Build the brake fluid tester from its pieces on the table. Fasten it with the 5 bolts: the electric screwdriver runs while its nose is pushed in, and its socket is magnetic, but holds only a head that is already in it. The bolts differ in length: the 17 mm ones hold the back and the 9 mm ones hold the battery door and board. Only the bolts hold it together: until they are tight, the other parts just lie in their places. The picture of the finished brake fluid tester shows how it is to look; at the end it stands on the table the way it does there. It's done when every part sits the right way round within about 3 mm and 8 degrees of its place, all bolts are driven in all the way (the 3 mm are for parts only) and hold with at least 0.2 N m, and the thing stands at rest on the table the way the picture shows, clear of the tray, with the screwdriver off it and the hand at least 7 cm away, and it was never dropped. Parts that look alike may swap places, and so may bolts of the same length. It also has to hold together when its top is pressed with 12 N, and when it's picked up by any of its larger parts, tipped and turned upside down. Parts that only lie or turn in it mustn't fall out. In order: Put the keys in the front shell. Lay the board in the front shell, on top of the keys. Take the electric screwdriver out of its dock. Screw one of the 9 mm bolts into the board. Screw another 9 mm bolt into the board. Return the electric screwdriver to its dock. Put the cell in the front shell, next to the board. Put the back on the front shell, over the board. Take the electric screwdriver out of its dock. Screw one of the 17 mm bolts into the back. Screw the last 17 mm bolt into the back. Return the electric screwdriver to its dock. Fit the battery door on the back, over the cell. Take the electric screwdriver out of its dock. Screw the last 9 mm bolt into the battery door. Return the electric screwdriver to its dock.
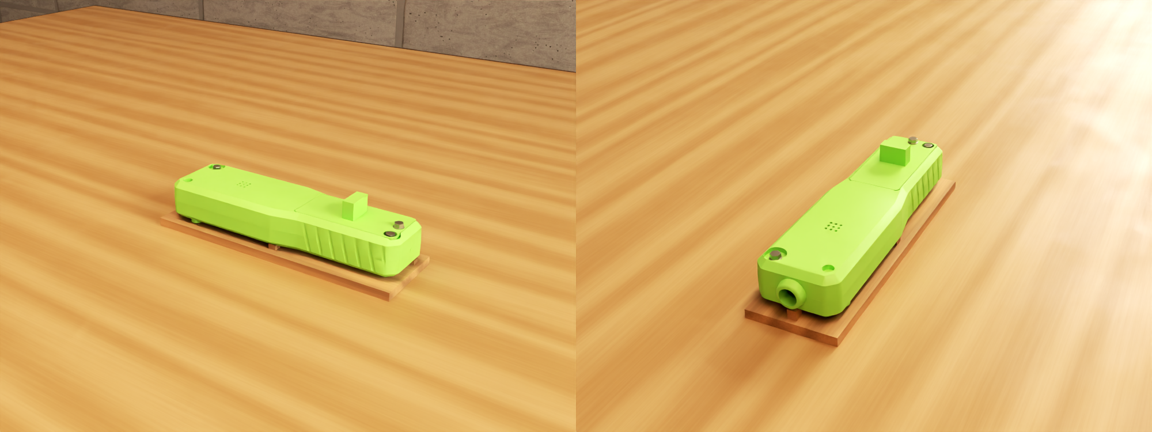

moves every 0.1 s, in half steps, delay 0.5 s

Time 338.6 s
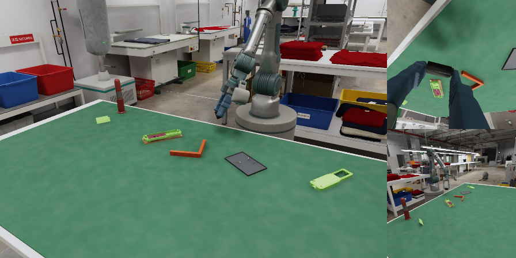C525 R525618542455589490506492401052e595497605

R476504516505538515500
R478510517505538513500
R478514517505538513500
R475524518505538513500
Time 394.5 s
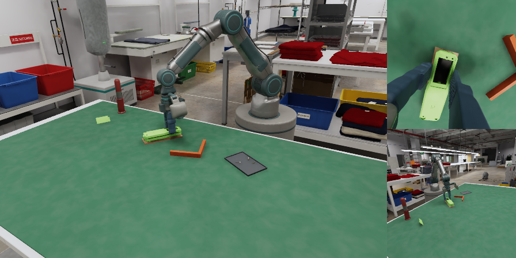C525 R471636537505599490537489408041e538519577

R503500499
R503502499
hold
R502498501
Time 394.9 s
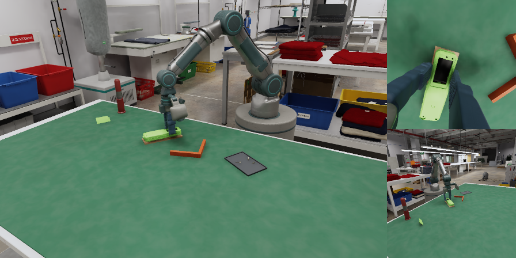C525 R470637537504600492537491408041e538519577

hold
hold
hold
hold
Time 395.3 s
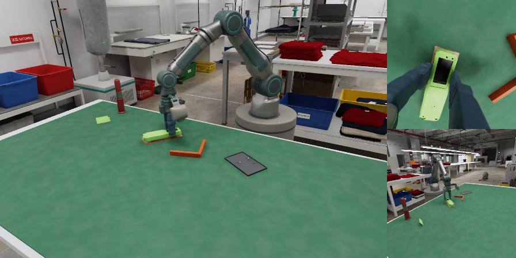C525 R470638536504600492537491407041e538519576

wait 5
R504498502
R506498502
R508498501
R507498503
R507498503
R506498507
R502500505
R498500504
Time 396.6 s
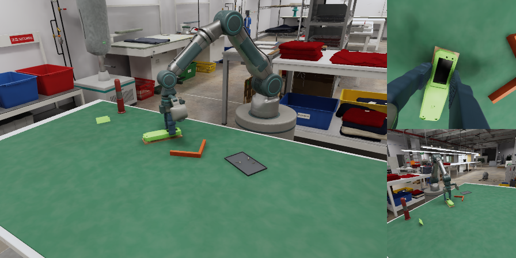C525 R471638537504600492537491408041e538519577

R497498501
R496498498
R499498497
R503498497
